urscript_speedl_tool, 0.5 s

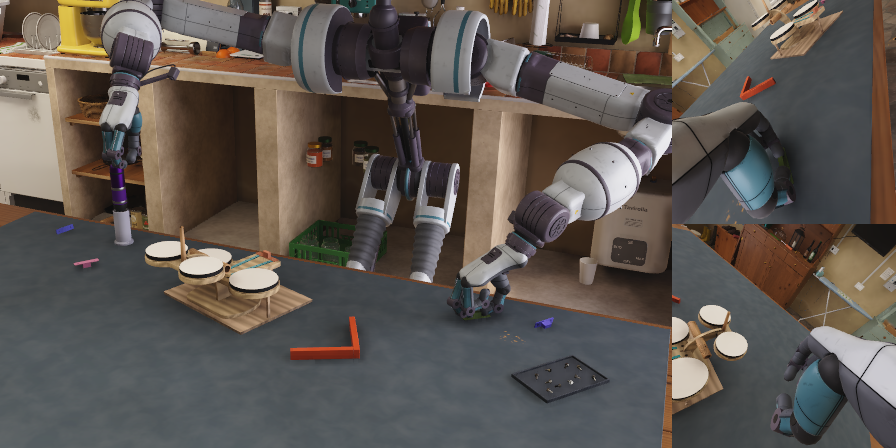R -458 512 1646, 0 100 0, -21 0 -98, 11, tips 24 36 134, 26 80 135, 8 54 93. L 301 784 1461, 0 100 0, 95 0 32, 5, tips 24 -41 133, 26 -77 134, 9 -54 83. Base. Camera 1547, 0 37 93, 100 0 0

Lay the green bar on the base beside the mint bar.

speedl(in_tool([0.000, 0.000, 0.000, 0.00, 0.00, 0.00]), a=5) # right
rq_move(231) # right
set_thumb([0.000, 0.000, 0.000]) # right
set_index([0.000, 0.000, 0.000]) # right
set_middle([0.000, 0.000, 0.000]) # right
speedl(in_tool([0.000, 0.004, 0.000, 0.00, 0.00, 0.00]), a=5) # left
rq_move(251) # left
set_thumb([0.000, -0.003, 0.000]) # left
set_index([0.000, 0.003, 0.000]) # left
set_middle([0.000, 0.000, 0.000]) # left
set_base([0.000, 0.000, 0.000])
